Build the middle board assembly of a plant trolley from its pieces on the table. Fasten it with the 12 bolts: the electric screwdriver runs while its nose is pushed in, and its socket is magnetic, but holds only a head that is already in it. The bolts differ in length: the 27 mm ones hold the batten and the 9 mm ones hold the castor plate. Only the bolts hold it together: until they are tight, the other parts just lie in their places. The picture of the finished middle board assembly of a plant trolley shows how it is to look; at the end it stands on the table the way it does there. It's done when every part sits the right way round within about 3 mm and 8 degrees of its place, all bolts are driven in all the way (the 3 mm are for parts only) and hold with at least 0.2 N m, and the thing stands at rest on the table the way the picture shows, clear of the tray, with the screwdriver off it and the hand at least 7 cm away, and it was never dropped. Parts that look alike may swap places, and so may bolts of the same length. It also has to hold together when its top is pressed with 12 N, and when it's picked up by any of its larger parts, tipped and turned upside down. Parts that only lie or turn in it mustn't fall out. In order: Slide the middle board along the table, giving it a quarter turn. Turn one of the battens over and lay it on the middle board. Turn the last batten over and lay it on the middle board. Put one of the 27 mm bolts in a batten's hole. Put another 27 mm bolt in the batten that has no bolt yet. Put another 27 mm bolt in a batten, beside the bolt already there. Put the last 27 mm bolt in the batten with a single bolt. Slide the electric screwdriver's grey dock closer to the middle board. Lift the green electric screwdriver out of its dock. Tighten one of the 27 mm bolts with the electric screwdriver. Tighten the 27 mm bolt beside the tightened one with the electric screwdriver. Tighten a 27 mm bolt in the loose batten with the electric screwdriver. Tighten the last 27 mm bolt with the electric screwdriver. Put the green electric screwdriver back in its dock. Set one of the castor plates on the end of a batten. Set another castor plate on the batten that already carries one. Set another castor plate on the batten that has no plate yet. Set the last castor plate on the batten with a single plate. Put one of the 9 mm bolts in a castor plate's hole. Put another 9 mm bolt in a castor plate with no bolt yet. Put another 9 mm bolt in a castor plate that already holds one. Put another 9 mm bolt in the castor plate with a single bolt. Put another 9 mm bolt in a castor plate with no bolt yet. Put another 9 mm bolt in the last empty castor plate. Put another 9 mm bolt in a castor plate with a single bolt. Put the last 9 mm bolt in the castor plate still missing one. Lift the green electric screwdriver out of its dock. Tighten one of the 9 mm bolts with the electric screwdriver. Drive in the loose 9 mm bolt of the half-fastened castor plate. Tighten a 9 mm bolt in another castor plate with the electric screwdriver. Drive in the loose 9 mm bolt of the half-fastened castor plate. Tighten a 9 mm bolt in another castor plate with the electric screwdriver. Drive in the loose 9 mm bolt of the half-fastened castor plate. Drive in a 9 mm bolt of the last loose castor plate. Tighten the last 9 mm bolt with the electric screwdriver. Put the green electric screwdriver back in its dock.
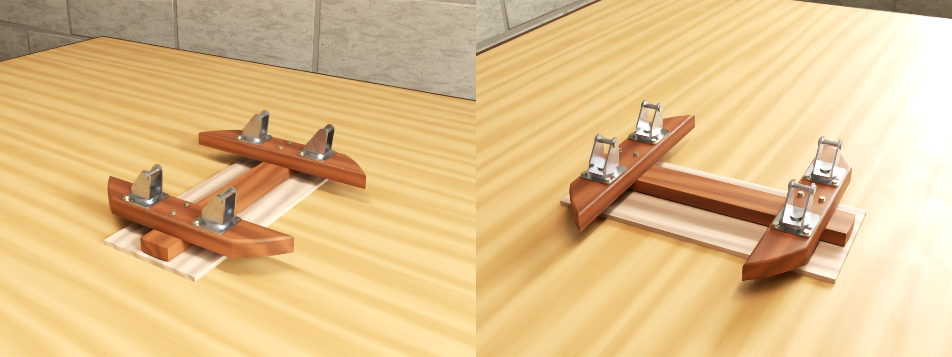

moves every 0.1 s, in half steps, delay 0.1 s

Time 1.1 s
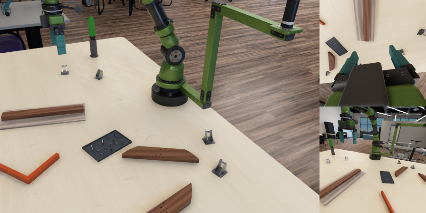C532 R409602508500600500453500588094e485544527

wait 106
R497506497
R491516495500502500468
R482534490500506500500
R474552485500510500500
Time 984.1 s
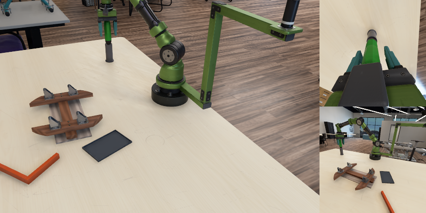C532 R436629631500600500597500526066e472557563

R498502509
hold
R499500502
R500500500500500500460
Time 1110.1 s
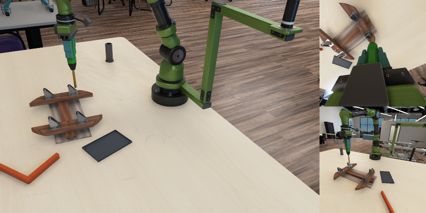C532 R414616526500600500504500600034e490542524

hold
hold
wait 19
R500500500
R500502500
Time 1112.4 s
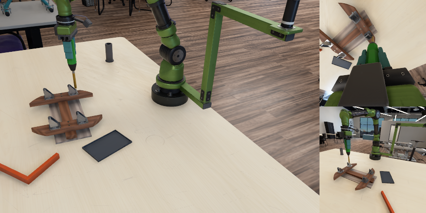C532 R414617525500600500504500600034e490542524

R500504500
R500506500
R500504500
R498502499
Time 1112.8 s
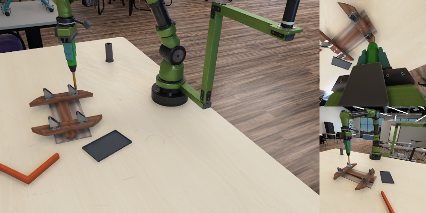C532 R414618525500600500504500600034e490542524

R498502499
hold
R503502500
hold
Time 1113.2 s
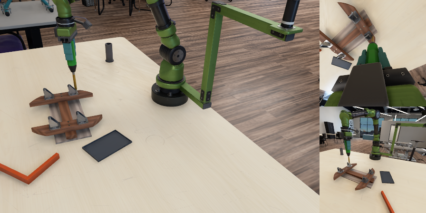C532 R414618525500600500504500600034e489542524

R500504503
R499504504498500499500
hold
R499504502
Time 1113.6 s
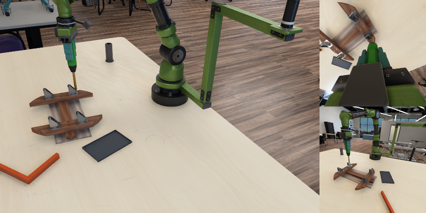C532 R414618526500600499504501600034e490542524

R498506499
R500508500
R501508498
R502508501
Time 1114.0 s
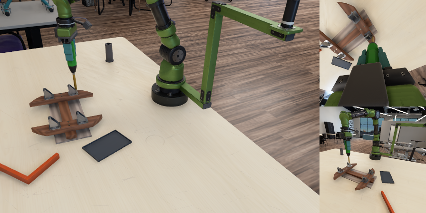C532 R414619526500600499504501600034e489542524

hold
R502506501
R500508500
R500514500
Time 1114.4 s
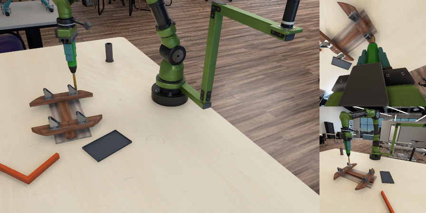C532 R414619526500600499504501600034e489542524

R500514500
hold
hold
R500512500
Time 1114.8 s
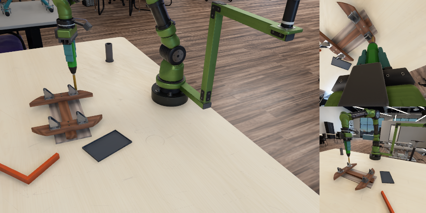C532 R414620526500600499504501600034e489542524

hold
hold
hold
hold
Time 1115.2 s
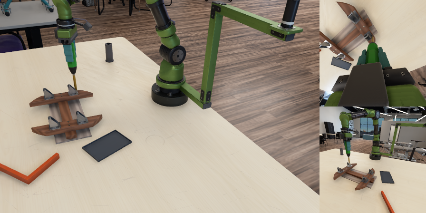C532 R414620526501600500504500600034e489542524

R500510500
hold
hold
hold
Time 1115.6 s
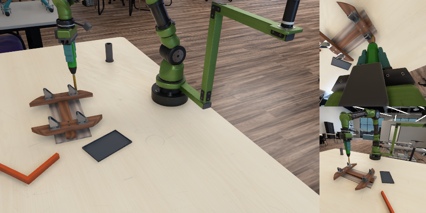C532 R414620525501600500504500600034e489542524

hold
hold
hold
hold
